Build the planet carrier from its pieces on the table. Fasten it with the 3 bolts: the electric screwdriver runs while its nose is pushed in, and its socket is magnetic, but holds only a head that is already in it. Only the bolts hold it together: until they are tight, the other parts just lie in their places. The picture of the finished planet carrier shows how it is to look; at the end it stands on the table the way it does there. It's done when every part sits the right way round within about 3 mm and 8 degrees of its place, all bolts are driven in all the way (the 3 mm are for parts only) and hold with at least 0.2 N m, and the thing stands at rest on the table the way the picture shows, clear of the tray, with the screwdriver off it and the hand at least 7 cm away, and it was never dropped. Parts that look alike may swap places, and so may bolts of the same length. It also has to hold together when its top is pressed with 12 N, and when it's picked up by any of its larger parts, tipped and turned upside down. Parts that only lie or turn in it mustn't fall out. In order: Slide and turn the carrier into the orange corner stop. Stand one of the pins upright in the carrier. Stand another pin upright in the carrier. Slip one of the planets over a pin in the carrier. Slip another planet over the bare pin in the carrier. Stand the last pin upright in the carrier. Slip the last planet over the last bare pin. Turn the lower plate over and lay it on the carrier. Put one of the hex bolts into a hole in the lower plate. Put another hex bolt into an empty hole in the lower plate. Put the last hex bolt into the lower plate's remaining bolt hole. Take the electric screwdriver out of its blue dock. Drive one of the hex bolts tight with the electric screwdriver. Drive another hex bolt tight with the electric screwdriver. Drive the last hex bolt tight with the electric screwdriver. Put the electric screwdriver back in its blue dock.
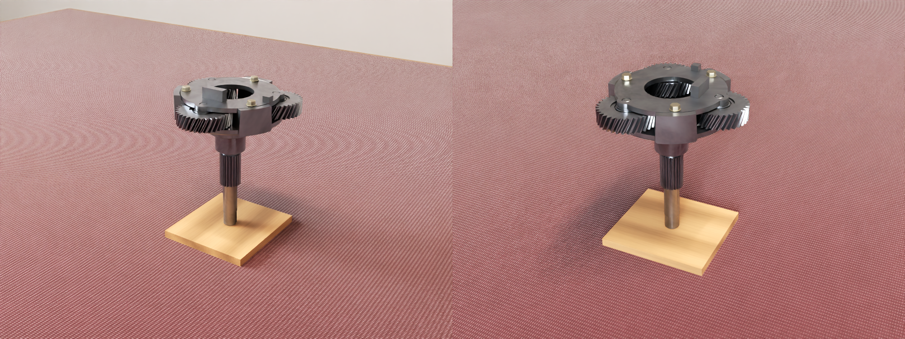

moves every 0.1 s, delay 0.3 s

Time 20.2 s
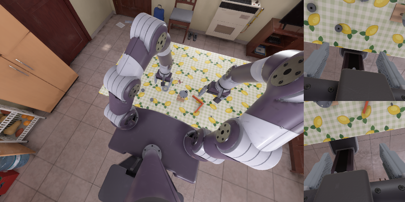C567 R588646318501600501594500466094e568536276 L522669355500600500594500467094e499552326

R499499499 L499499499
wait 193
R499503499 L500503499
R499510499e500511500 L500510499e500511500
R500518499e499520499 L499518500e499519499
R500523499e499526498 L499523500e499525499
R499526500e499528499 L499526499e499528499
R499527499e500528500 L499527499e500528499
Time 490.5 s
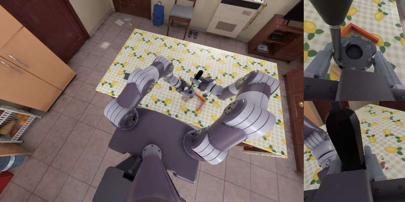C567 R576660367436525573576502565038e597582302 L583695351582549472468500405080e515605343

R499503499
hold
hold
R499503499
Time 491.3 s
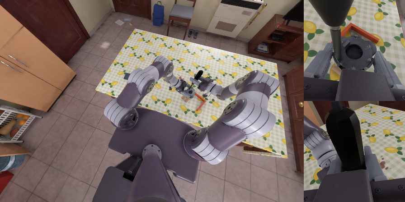C567 R576660367436525573576502565038e597582302 L583695351582549472468500405080e515605343

R499503499
R499503499
hold
hold
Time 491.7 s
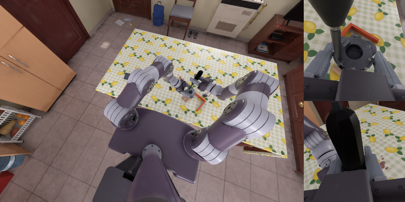C567 R576660367436525573576502565038e597583302 L583695351582549472468500405080e515605343

hold
R499503499
hold
hold
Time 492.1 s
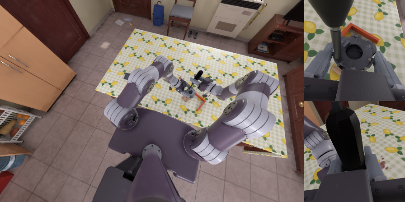C567 R576660367436525573576502565038e597583302 L583695351582549472468500405080e515605343

R498504499
hold
R499503499
hold
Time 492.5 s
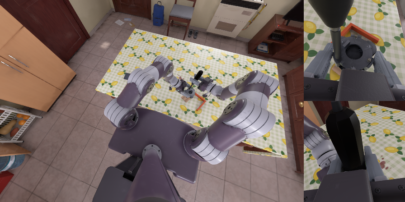C567 R576660367436525573576503565038e597583302 L583695351582549472468500405080e515605343

hold
hold
hold
hold
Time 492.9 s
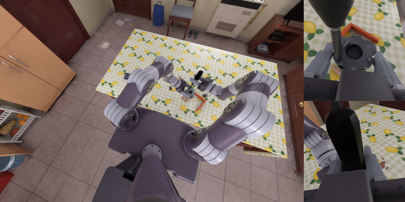C567 R576660367436525573576503565038e597583302 L583695351582549472468500405080e515605343

hold
hold
Re504501506
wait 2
R499500499
